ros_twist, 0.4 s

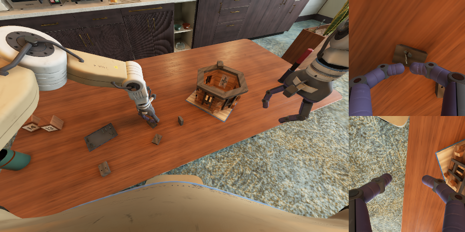R 330 -340 261, 0 0 -100, 92 39 0, 49, tips 0 -33 146, 0 32 146. L 438 133 35, 5 -2 -100, -42 -91 0, 7, tips 0 12 130, 0 -11 130. Base. Head 0 55. Camera 96 -1 576, 57 0 -82, 0 -100 0

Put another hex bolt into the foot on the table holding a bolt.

right_twist: {linear: {x: 0.000, y: 0.000, z: 0.000}, angular: {x: 0.00, y: 0.00, z: 0.00}}
right_gripper: {position: 0.049}
right_thumb: {thumb_x: 0.000, thumb_y: 0.000, thumb_z: 0.000}
right_index: {index_x: 0.000, index_y: 0.000, index_z: 0.000}
left_twist: {linear: {x: 0.002, y: 0.002, z: -0.025}, angular: {x: -0.04, y: -0.05, z: 0.00}}
left_gripper: {position: 0.007}
left_thumb: {thumb_x: 0.000, thumb_y: 0.000, thumb_z: 0.000}
left_index: {index_x: 0.000, index_y: 0.000, index_z: 0.000}
cmd_vel: {linear: {x: 0.000, y: 0.000}, angular: {z: 0.000}}
head: {pan: 0.00, tilt: 0.00}
